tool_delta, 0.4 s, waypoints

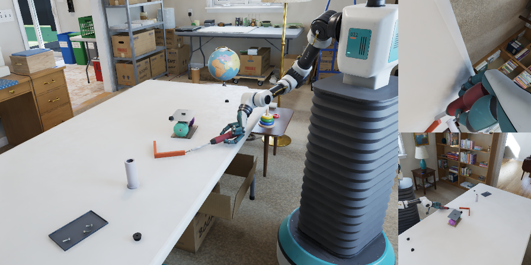R 88 644 1307, -90 26 -34, 43 59 -69, 23, tips 16 31 123, 24 68 125, 6 70 125, -10 43 56, -22 42 51. Base. Camera 682, -2 43 90, 100 4 0

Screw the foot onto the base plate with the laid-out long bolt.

R498497510500500500485t500516494i498491498m500490497r500500500l501499501 B500500500
